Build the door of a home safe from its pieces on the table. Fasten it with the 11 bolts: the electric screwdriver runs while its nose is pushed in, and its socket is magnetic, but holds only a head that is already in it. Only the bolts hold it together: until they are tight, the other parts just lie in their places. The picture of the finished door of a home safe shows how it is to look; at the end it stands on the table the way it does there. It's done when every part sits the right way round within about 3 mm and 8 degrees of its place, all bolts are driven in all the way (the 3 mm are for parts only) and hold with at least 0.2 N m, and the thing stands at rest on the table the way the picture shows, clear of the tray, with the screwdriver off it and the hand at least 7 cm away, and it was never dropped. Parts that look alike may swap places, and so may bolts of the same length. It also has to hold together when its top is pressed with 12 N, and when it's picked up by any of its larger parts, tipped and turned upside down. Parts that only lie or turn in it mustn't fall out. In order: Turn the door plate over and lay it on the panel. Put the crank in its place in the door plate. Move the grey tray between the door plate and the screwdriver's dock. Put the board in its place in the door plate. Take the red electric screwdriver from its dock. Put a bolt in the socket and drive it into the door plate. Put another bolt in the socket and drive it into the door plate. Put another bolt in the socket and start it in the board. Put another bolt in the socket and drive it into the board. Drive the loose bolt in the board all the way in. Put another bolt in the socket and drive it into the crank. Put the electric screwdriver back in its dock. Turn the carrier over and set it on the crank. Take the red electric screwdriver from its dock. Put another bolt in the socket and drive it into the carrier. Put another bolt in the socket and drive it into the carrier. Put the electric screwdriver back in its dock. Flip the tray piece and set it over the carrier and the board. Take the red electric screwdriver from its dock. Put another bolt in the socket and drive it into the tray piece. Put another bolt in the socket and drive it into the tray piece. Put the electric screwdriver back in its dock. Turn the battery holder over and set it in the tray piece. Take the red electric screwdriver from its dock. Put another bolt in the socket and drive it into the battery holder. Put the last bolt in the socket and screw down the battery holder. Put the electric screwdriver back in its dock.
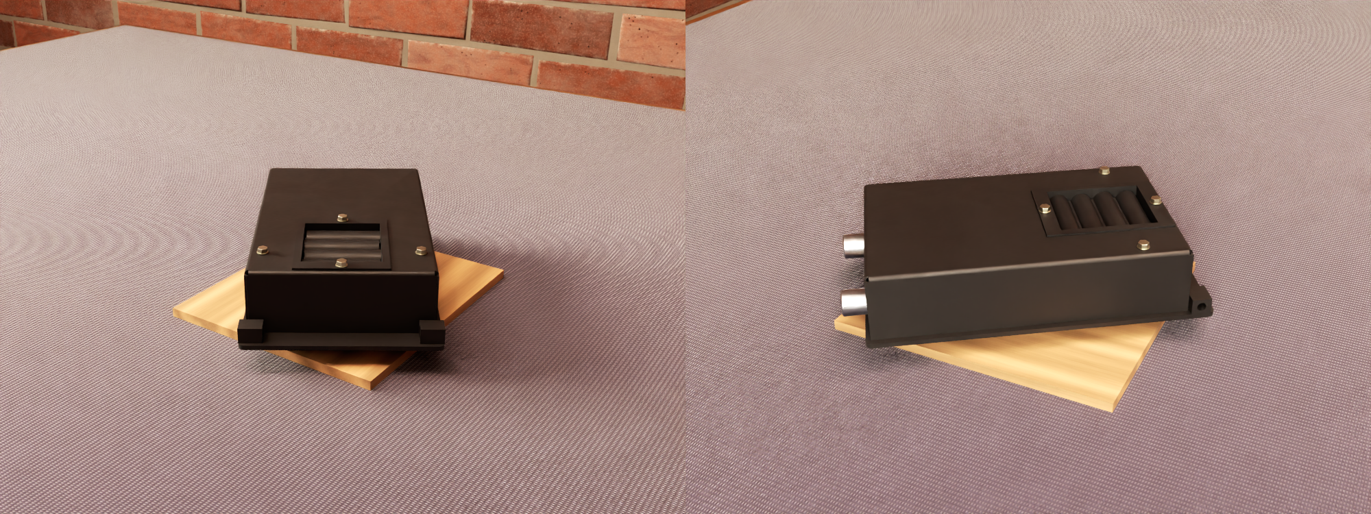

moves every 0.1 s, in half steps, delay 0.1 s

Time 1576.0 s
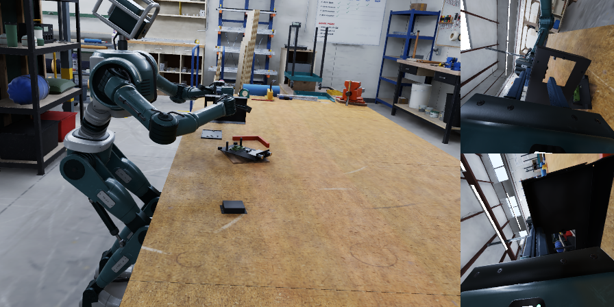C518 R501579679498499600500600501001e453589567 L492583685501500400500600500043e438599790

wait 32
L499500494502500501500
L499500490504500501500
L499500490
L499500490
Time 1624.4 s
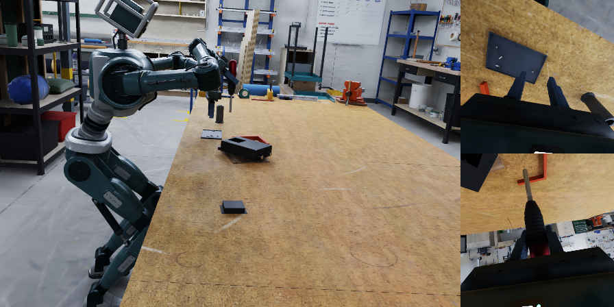C518 R510566690574562525468501595034e483551604 L483615742499600500483500599043e434558797

B500500458
B500501452
B500501458
R499498502 B500500475
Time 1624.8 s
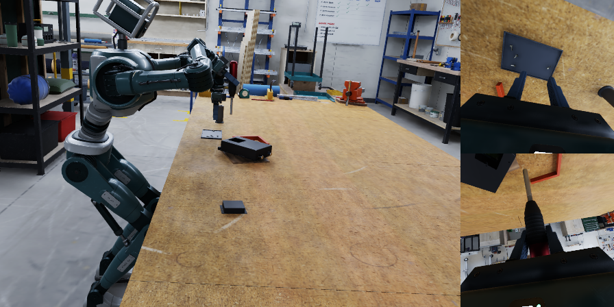C518 R511566677577562517478501598034e476551595 L490615731499600500494500600043e446558792

hold
hold
L499500502498500499500
hold
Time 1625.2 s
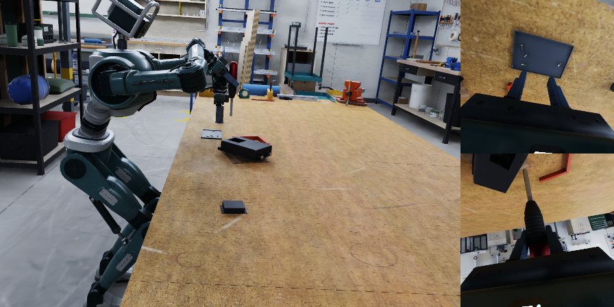C518 R511566672577562514482501598034e472551592 L492615727499600500498500600043e451558790

hold
hold
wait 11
L498500499499502497500
L499506494498506492500
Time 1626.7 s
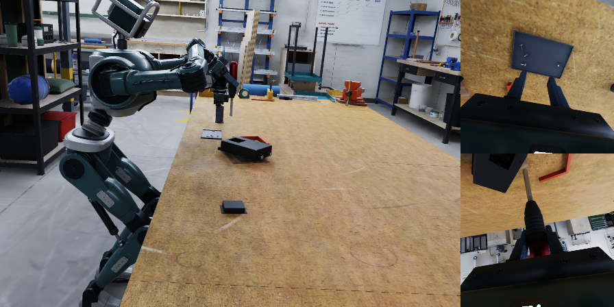C518 R511566672577562514482501598034e472551592 L492615727500600500498500600043e450558790

L497512486496514485467
L494518477493524471500
L491524470491532460500
L491532467492536454500
